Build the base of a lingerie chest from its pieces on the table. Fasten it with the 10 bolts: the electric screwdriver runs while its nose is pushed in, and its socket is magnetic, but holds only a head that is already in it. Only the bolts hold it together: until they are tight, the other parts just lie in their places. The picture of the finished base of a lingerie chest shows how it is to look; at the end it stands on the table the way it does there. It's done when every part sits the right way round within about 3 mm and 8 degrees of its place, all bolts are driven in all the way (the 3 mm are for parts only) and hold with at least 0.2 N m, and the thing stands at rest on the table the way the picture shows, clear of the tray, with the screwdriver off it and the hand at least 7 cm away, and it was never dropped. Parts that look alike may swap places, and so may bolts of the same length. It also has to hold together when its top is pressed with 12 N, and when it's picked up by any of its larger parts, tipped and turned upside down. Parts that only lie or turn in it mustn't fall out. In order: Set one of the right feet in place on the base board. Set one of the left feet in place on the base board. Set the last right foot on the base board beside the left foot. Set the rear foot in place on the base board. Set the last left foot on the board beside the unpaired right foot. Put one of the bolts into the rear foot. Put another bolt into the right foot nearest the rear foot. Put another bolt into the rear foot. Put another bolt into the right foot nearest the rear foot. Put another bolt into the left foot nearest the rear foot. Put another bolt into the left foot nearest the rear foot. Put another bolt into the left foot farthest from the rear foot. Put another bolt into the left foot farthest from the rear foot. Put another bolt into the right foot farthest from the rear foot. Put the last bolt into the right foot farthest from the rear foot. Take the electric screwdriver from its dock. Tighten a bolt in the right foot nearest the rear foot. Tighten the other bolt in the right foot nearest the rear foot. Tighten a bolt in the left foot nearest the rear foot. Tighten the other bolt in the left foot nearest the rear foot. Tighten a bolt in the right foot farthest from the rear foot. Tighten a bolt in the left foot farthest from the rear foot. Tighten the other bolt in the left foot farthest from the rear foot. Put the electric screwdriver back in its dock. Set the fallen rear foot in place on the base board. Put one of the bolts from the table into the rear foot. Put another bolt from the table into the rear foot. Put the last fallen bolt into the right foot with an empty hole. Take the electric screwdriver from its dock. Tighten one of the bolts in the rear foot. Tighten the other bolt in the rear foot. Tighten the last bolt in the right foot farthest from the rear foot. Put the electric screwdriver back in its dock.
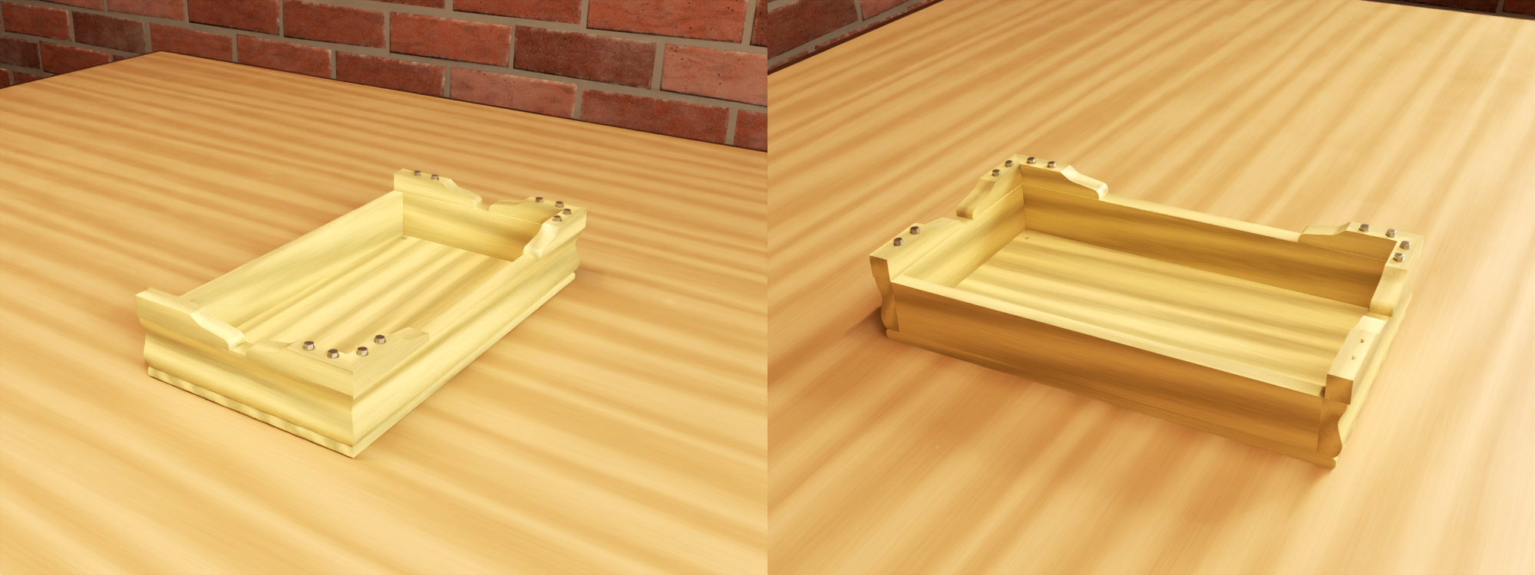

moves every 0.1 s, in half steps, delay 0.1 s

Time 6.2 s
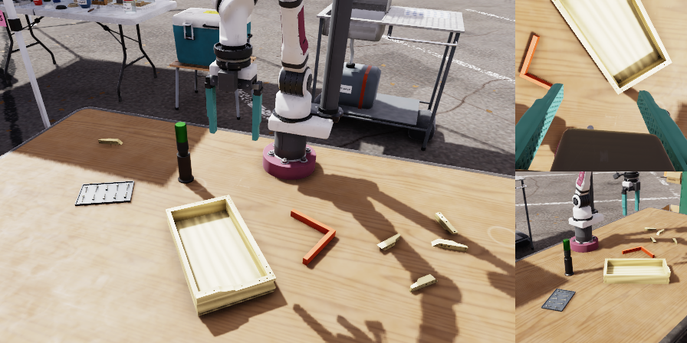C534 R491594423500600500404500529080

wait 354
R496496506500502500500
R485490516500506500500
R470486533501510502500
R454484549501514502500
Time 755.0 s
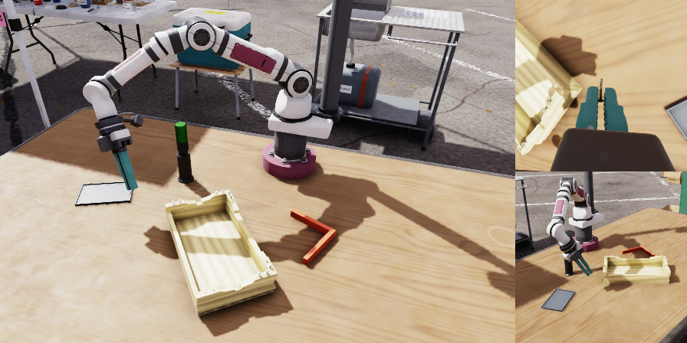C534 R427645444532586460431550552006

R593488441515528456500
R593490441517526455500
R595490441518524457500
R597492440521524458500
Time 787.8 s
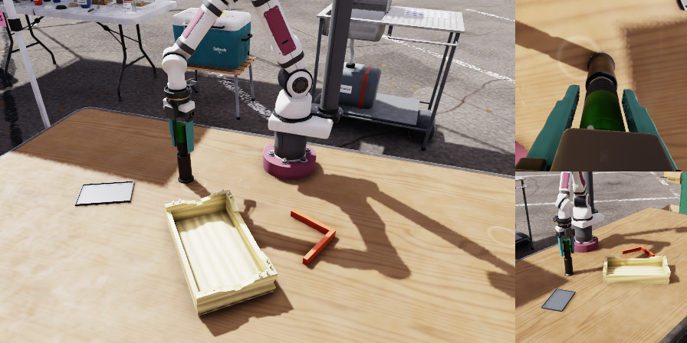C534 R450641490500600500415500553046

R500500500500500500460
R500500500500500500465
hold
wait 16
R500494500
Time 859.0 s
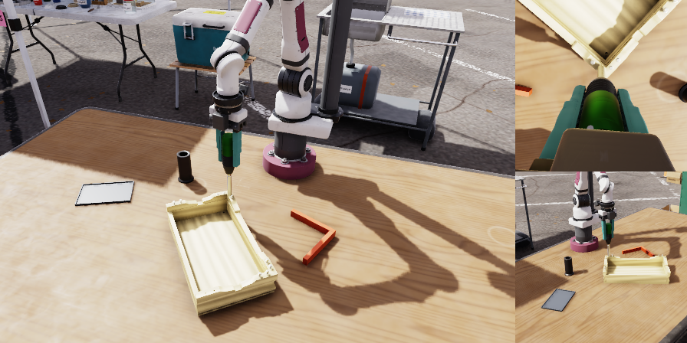C534 R486628451500600500415500553033

R502498495505500502500
R503500490510500503500
R504502488514500503500
R505504485518500504500
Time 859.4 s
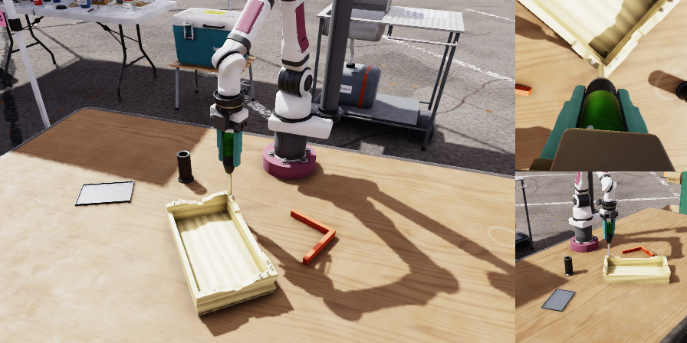C534 R487628450499600504415497553033

R504506483518500504500
R504506483518500504500
R504508483520500503500
R504508483518500504500
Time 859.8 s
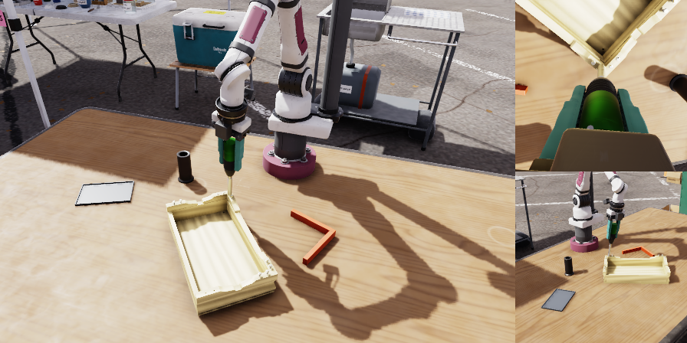C534 R487628446496598518415487552033

R505508485517500504500
R504506488514500503500
R504506492511500502500
R502502495
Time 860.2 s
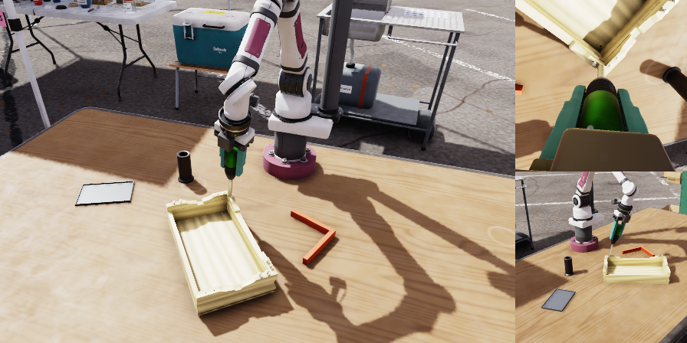C534 R488629443493595531416477549033

R500498500
R499490503497500499500
R498482507493500498500
R497476510490500497500
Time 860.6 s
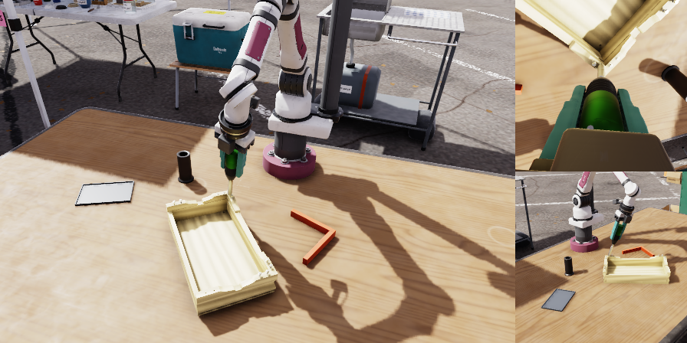C534 R488628443493594532416477549033

R497478510488500496500
R499482509483500496500
R500484511477500496500
R500490511474500495500
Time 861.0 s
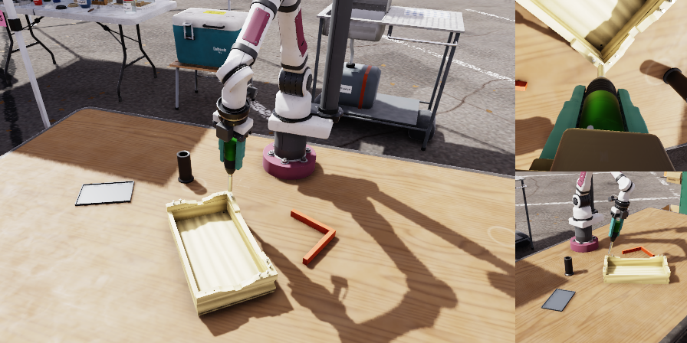C534 R488625445495597523415484551033

R500498511474500493500
R499502509476500494500
R500502506482502496500
R501500504490502497500
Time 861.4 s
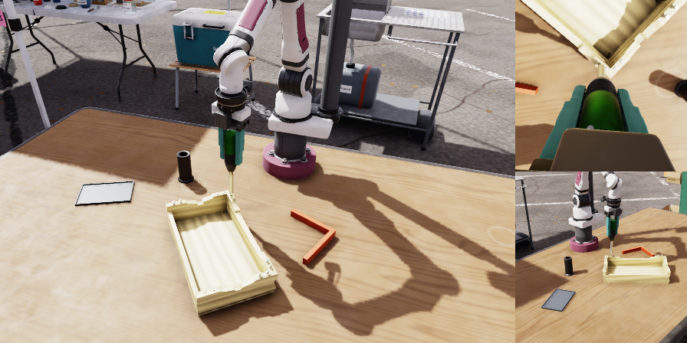C534 R488624447499600504415497553033

hold
R500498500500500500500
hold
hold
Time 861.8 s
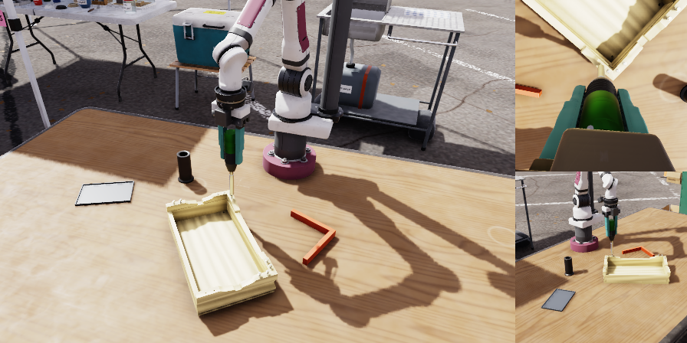C534 R488624447500600500415500553033

hold
hold
hold
hold
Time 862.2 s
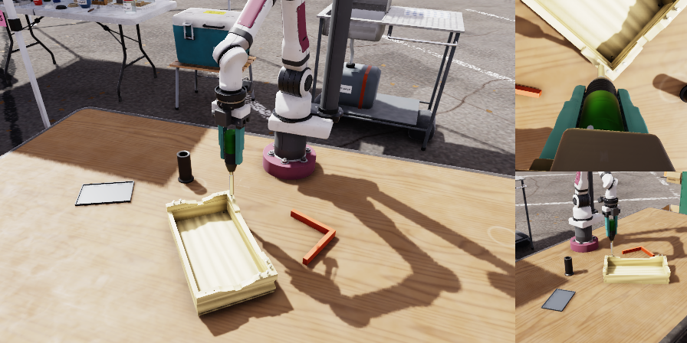C534 R488624447500600500415500553033

hold
hold
hold
hold
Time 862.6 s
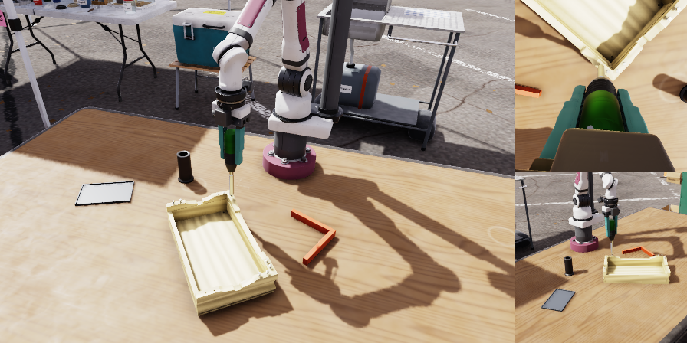C534 R488624447500600500415500553033

hold
hold
hold
hold
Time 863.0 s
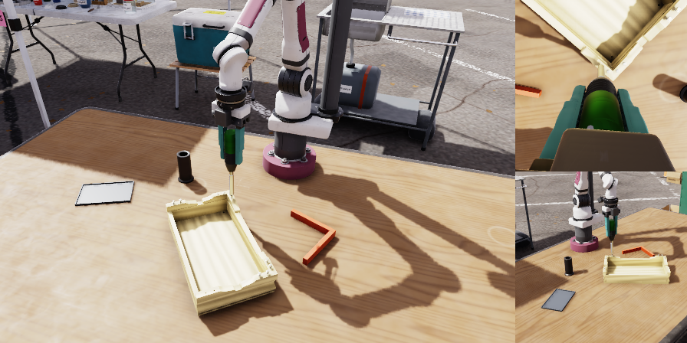C534 R488624447500600500415500553033

hold
hold
hold
hold
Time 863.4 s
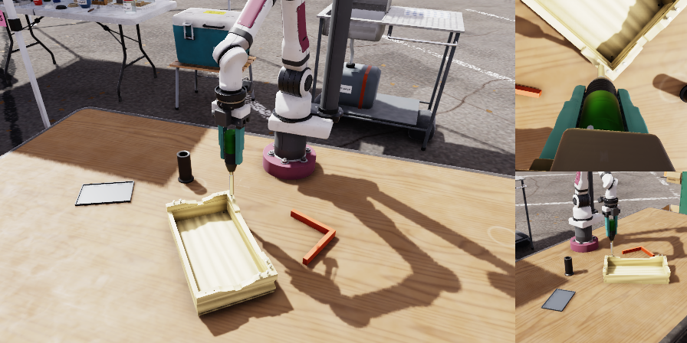C534 R488624447500600500415500553033

hold
hold
hold
hold
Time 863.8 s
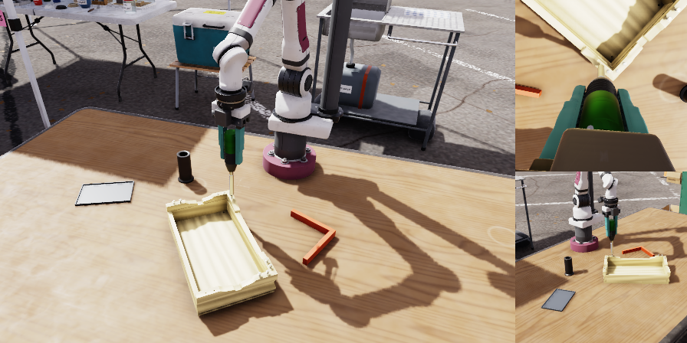C534 R488624447500600500415500553033

hold
hold
hold
hold
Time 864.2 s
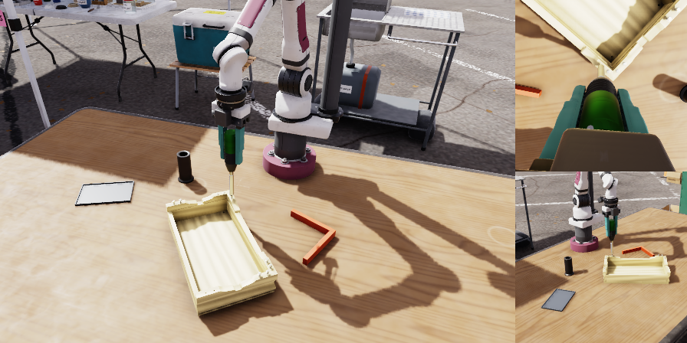C534 R488624447500600500415500553033

hold
hold
hold
hold
